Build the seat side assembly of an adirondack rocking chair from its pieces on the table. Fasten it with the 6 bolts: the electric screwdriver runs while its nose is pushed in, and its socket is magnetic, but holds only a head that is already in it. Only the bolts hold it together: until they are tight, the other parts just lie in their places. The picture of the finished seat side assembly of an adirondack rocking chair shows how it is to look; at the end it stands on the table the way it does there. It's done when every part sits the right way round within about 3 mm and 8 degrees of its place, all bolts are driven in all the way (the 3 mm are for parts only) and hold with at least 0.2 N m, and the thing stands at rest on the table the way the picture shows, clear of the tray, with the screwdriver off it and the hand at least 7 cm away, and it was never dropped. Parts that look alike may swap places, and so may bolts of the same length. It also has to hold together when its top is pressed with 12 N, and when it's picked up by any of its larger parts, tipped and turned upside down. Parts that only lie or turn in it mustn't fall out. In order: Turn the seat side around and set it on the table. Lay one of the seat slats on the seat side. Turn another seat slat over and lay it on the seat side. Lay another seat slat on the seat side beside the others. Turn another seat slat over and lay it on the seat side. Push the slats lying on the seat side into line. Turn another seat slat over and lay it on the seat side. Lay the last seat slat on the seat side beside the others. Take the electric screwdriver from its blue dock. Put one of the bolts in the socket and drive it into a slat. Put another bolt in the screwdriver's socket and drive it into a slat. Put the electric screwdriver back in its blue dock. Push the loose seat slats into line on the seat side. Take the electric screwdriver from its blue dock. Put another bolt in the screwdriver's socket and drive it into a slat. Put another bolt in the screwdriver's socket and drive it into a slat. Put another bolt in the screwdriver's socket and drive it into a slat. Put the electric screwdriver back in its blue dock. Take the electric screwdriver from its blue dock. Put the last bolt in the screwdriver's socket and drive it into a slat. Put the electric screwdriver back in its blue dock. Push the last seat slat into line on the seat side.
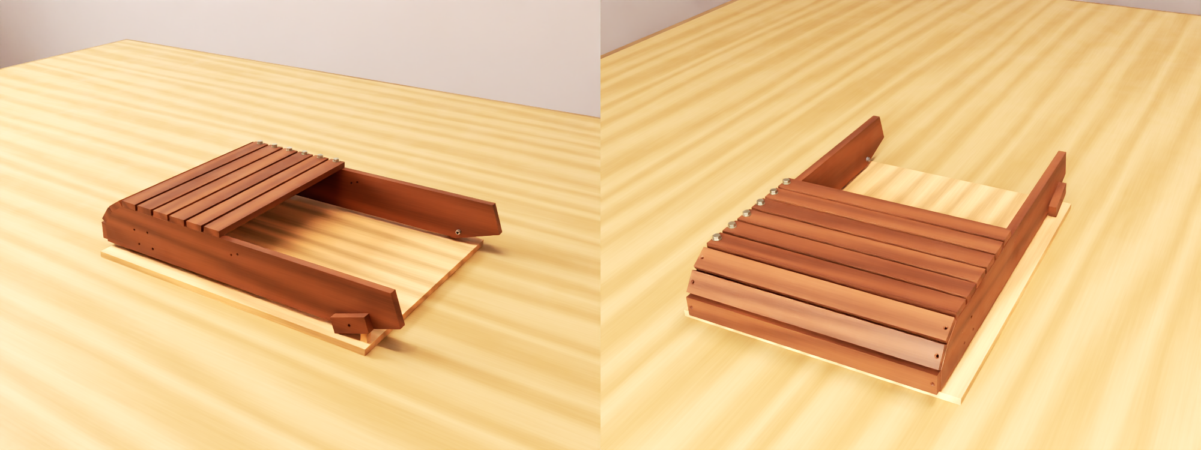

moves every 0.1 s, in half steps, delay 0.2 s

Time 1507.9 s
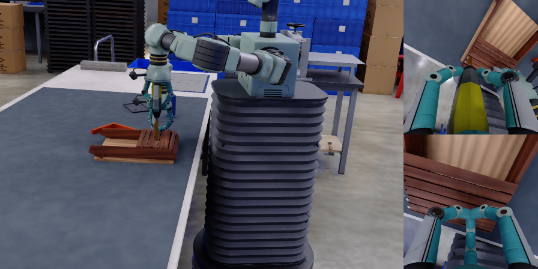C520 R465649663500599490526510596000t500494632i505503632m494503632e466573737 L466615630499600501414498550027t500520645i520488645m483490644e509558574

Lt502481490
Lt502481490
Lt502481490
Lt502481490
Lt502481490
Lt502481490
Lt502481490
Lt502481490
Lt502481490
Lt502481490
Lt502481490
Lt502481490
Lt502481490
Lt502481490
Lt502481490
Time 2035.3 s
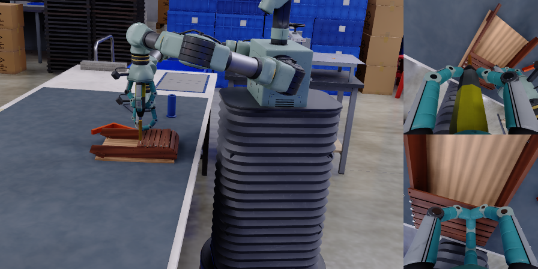C520 R449649663500599490525510596000t500494632i506502632m494504632e474575734 L451615630500600502413499549027t500520645i520488645m482488645e500556578

Lt502482491
Lt502483491
Lt502483491i467519475
Lt502483491
Lt502483491i466519474
Lt502483491
Lt502483491
Lt502483491
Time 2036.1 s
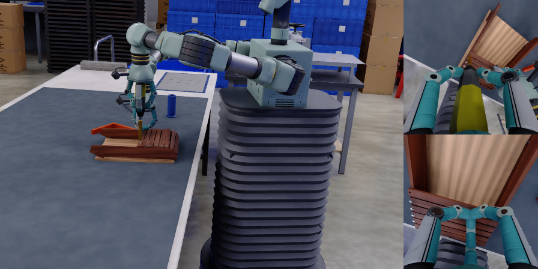C520 R449649663500599490525510596000t500494632i506502632m494504632e474575734 L451615630500600502413499549027t500520645i520488645m482488645e500556578

Lt502483491
Lt502483491
Lt502483491
Lt502483491
Lt502483491
Lt502483491
Lt502483491
Lt502483491
Lt502483491
Lt502483491
Lt502483491
Lt502483491
Lt502483491
Lt502483491
Lt502483491
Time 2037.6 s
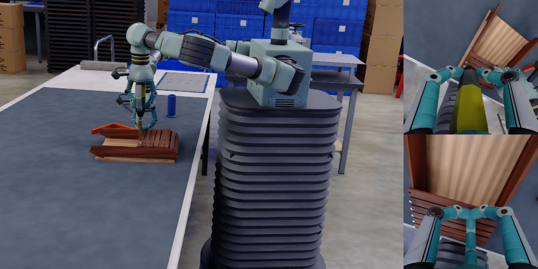C520 R449649663500599490525510596000t500494632i505502632m494504632e474575734 L451615630500600502413499549027t500520645i520488645m482488645e500556578

Lt502483491
Lt502483491
Lt502483491
Lt502483491
Lt502483491
Lt502483491
Lt502483491
Lt502483491
Lt502483491
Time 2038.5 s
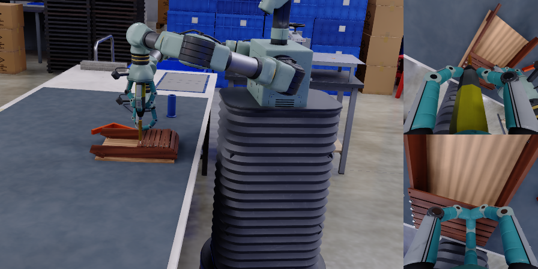C520 R449649663500599490525510596000t500494632i506502632m494504632e474575734 L451615630500600502413499549027t500520645i520488645m482488645e500556578

Lt502483491
Lt502483491
Lt502483491
Lt502483491
Lt502483491
Lt502483491
Lt502483491
Lt502483491
Lt502483491
Lt502483491
Lt502483491
Lt502483491
Lt502483491
Lt502483491m527508484
Lt502483491
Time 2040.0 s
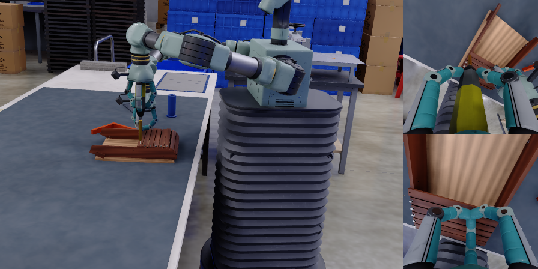C520 R449649663500599490525510596000t500494632i506502632m494504632e474575734 L451615630500600502413499549027t500520645i520488645m482488645e500556578

Lt502483491
Lt502483491
Lt502483491
Lt502483491
Lt502483491
Lt502483491
Lt502483491
Lt502483491
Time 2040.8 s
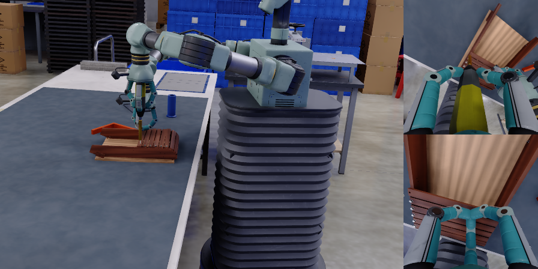C520 R449649663500599490525510596000t500494632i506502632m494504632e474575734 L451615630500600502413499549027t500520645i520488645m482488645e500556578

Lt502483491
Lt502483491
Lt502483491
Lt502483491
Lt502483491
Lt502483491
Lt502483491
Lt502483491
Lt502483491
Lt502483491
Lt502483491
Lt502483491
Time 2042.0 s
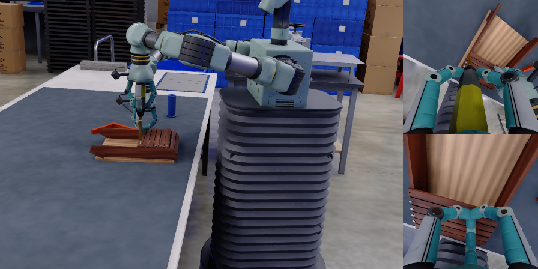C520 R449649663500599490525510596000t500494632i505502632m494504632e474575734 L451615630500600502413499549027t500520645i520488645m482488645e500556578

Lt502483491
Lt502483491
Lt502483491
Lt502483491
Lt502483491
Lt502483491
Lt502483491
Lt502483491
Lt502483491
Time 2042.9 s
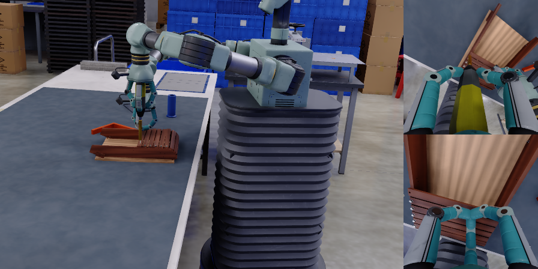C520 R449649663500599490525510596000t500494632i506502632m494504632e474575734 L451615630500600502413499549027t500520645i520488645m482488645e500556578

Lt502483491
Lt502483491
Lt502483491
Lt502483491
Lt502483491
Lt502483491
Lt502483491
Lt502483491
Lt502483491
Lt502483491
Lt502483491
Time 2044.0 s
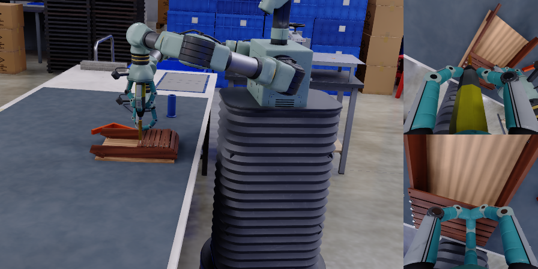C520 R449649663500599490525510596000t500494632i506502632m494504632e474575734 L451615630500600502413499549027t500520645i520488645m482488645e500556578

Lt502483491
Lt502483491
Lt502483491
Lt502483491
Lt502483491m527509484
Lt502483491
Lt502483491i466520474
Lt502483491
Lt502483491
Lt502483491
Lt502482491
Lt502482491
Lt502483491
Lt502483491i467519475
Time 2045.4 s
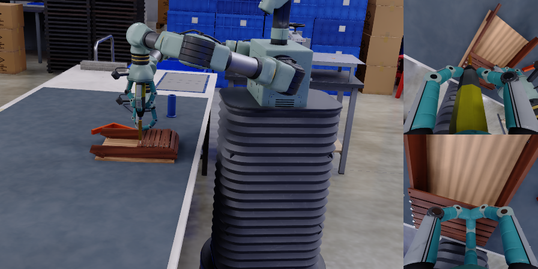C520 R449649663500599490525510596000t500494632i506502632m494504632e474575734 L451615630500600502413499549027t500521645i520488645m482488645e500556578

Lt502483491
Lt502483491i466520474
Lt502482491
Lt502482491
Lt502482491i466519474
Lt502483491i467519475
Lt502483491
Lt502483491i466519474
Lt502483492i466520474
Lt502482491
Lt502482491
Lt502483491i467519475
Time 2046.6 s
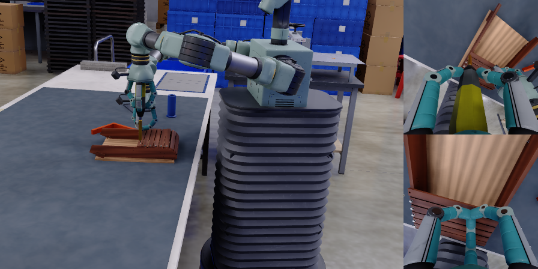C520 R449649663500599490525510596000t500494632i506502632m494504632e474575734 L451615630500600502413499549027t500521645i520488645m482488645e500556578

Lt502483491
Lt502483491
Lt502483492i466519474
Lt502483491
Lt502482491
Lt502483491
Lt502483491
Lt502483491
Lt502483491
Lt502483492
Lt502482492
Lt502482491
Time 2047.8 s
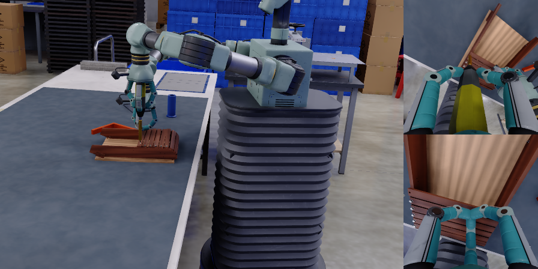C520 R449649663500599490525510596000t500494632i506502632m494504632e474575734 L451615630500600502413499549027t500521645i520488645m482488645e500556578

Lt502482491
Lt502483491i468518477
Lt502483491m527508484
Lt502483492m526508485
Lt502484492i467519476
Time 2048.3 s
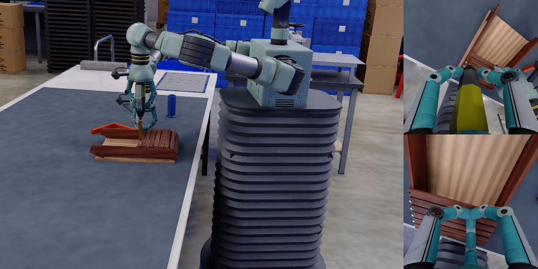C520 R449649663500599490525510596000t500494632i505502632m494504632e474575734 L451615630500600502413499549027t500520645i520488645m482488645e500556578

Lt502484492
Lt502484492i468519476
Lt502484492
Lt502484492
Lt502483492
Lt502483492i467519476
Lt502483492
Lt502483492i468518477
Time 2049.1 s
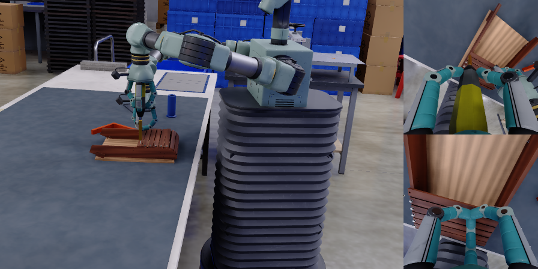C520 R449649663500599490525510596000t500494632i505502632m494504632e474575734 L451615630500600502413499549027t500521645i520488645m482488645e500556578

Lt502484492
Lt502484492
Lt502484492
Lt502484492
Lt502484491
Lt502484491
Lt502484492i468518476
Lt502483492i465520473m527509484
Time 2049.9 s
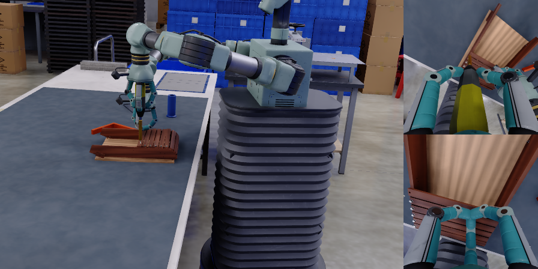C520 R449649663500599490525510596000t500494632i506502632m494504632e474575734 L451615630500600502413499549027t500521645i520488645m482488645e500556578

Lt502481491i463521469m528510482
Lt502481490i463521470m529510482
Lt502481490i465519473
Lt502481490i467519475m528510483
Lt502481491
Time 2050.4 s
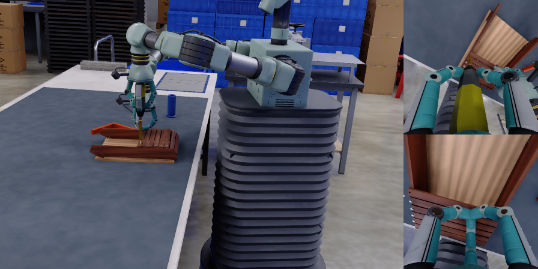C520 R449649663500599490525510596000t500494632i505502632m494504632e474575734 L451615630500600502413499549027t500521645i520488645m482489644e500556578

Lt502481491i465520473
Lt502481490
Lt502481491i466519474
Lt502481490i466519475
Lt502482490
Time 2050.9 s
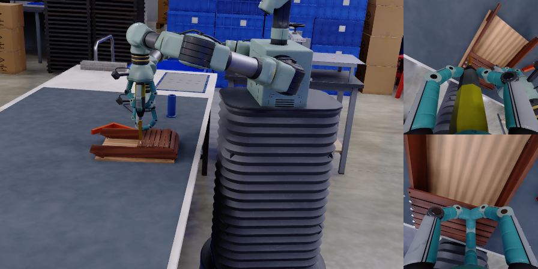C520 R449649663500599490525510596000t500494632i506502632m494504632e474575734 L451615630500600502413499549027t500521645i520488645m482489644e500556578

Lt502482491
Lt502482491i466519474
Lt502481490i465519473
Lt502481490
Lt502482490
Lt502482491i466519474
Lt502481490
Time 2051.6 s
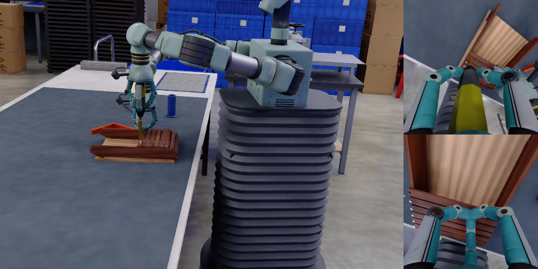C520 R449649663500599490525510596000t500494632i505502632m494504632e474575734 L451615630500600502413499549027t500521645i520488645m482488644e500556578

Lt502481491i465520473
Lt502481490
Lt502481491i466519474
Lt502481490
Lt502482490
Lt502482490
Lt502482490i465520473
Lt502481490i465520472
Lt502481490i464520471m529510482
Lt502480490
Lt502481490i465520472
Lt502481490i465520473
Lt502481490
Lt502481490i465520472m528510482
Lt502481490
Lt502481490
Lt502481490i464520472
Lt502480490
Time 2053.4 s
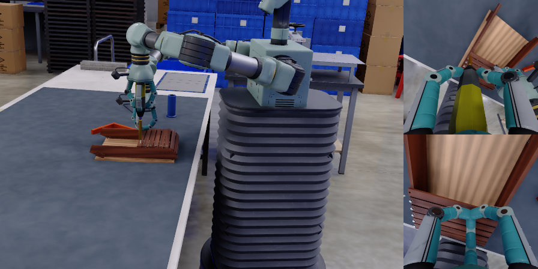C520 R449649663500599490525510596000t500494632i506502632m494504632e474575734 L451615630500600502413499549027t500521645i520488645m482489644e500556578

Lt502480490
Lt502481490i465520472
Lt502481490i465520473
Lt502481490
Lt502481490i464520472
Lt502481490
Lt502481490
Lt502481490
Lt502481490
Lt502481490
Lt502481490
Lt502481490
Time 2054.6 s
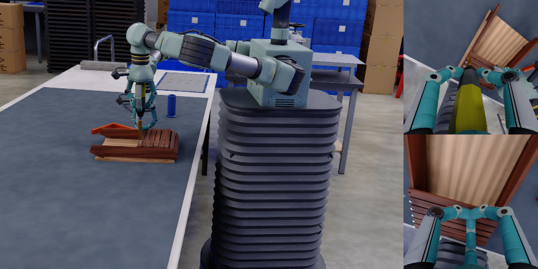C520 R449649663500599490525510596000t500494632i506502632m494504632e474575734 L451615630500600502413499549027t500521645i520488645m482489644e500556578

Lt502481490
Lt502481490
Lt502481490
Lt502481490
Lt502481490
Lt502481490
Lt502481490
Lt502481490
Lt502481490
Lt502481490
Lt502481490
Lt502481490
Lt502481490
Lt502481490
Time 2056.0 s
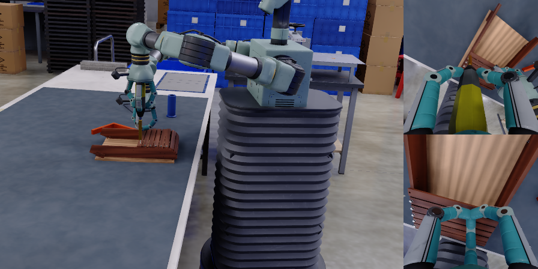C520 R449649663500599490525510596000t500494632i505502632m494504632e474575734 L451615630500600502413499549027t500521645i520488645m482489644e500556578

Lt502481490
Lt502481490
Lt502481490
Lt502481490
Lt502481490
Lt502481490
Lt502481490
Lt502481490
Lt502481490
Lt502481490
Lt502481490
Lt502481490
Lt502481490
Lt502481490
Lt502481490
Lt502481490i465520472
Lt502481490
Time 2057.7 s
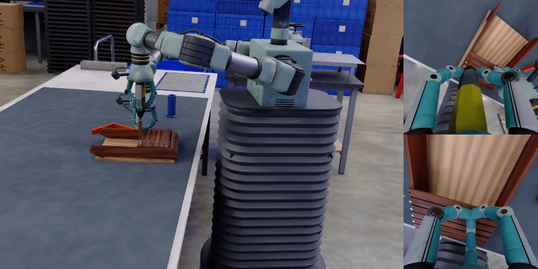C520 R449649663500599490525510596000t500494632i505502632m494504632e474575734 L451615630500600502413499549027t500521645i520488645m482489644e500556578

Lt502481490
Lt502481490
Lt502480490i464520471
Lt502480490
Lt502481490i464520472
Lt502481490i465520472
Lt502481490
Lt502481490
Lt502481490
Lt502481490
Lt502480490i464520471
Lt502480490
Lt502481490i465520472
Lt502481490
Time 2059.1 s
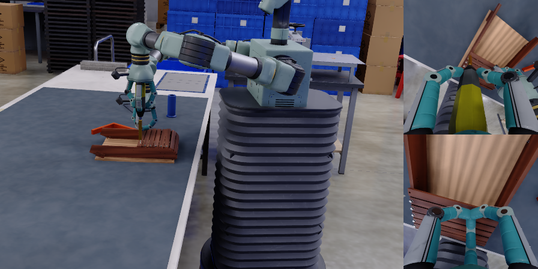C520 R449649663500599490525510596000t500494632i505502632m494504632e474575734 L451615630500600502413499549027t500521645i520488645m482489644e500556578

Lt502481490
Lt502481490
Lt502481490
Lt502481490i464520471
Lt502480490
Lt502480490
Lt502481490i465520472
Lt502481490
Lt502481490
Lt502481490
Lt502481490
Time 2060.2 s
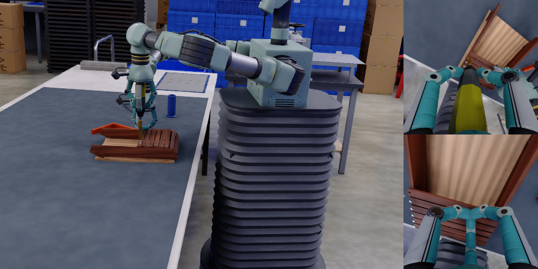C520 R449649663500599490525510596000t500494632i505502632m494504632e474575734 L451615630500600502413499549027t500521645i520488645m482489644e500556578

Lt502481490i464520471
Lt502480490
Lt502480490
Lt502481490i465520472
Lt502481490
Lt502481490
Lt502481490
Lt502481490
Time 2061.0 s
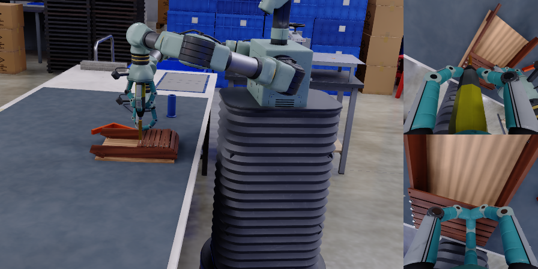C520 R449649663500599490525510596000t500494632i506502632m494504632e474575734 L451615630500600502413499549027t500521645i520488645m482489644e500556578

Lt502481490i464520471
Lt502480490
Lt502480490
Lt502481490i465520472
Lt502481490
Lt502481490
Lt502481490
Lt502481490
Lt502480490i464520471
Lt502480490
Lt502481490i465520472
Lt502481490
Lt502481490
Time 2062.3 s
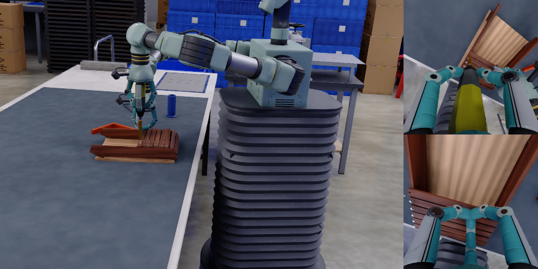C520 R449649663500599490525510596000t500494632i505502632m494504632e474575734 L451615630500600502413499549027t500520645i520488645m482489644e500556578

L501498502t502481490
L501500502t502481490i464520471
L500504503t502480490
L498506504t502480490
Lt502480490i465520472
L500502503t502481490
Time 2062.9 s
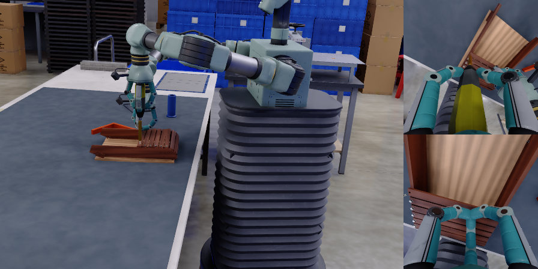C520 R449649663500599490525510596000t500494632i505502632m494504632e474575734 L451616630500600502413499549027t500520645i520488645m482488644e499557578

L501500502t502481490
Lt502481490
L504498502t502481490
L504498502t502481490
L504500502t502480490
